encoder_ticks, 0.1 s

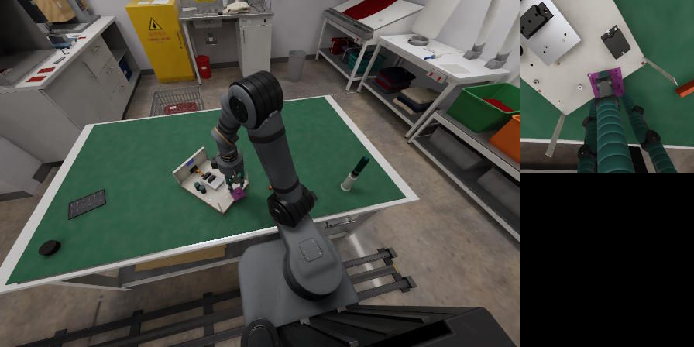R joints -7 -24 21 128 -8 36 -31, 459 170 76, -1 1 -100, 79 -62 -1, 44. Torso joints 681. Base. Camera 12 152 747, 58 -13 -80, -22 -98 0
1963,1778,2289,3502,1953,2456,1698,44,681,0,0,2048

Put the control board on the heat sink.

1964,1780,2287,3505,1950,2455,1703,44,681,0,0,2048
